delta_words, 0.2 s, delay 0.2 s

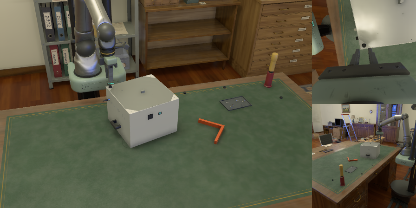R -201 816 1389, 0 100 0, 44 0 -90, 25. Base. Camera 1065, 1 57 82, 100 -2 0

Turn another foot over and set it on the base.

R right 13 up 2 away 8 tipaway 0 open 4
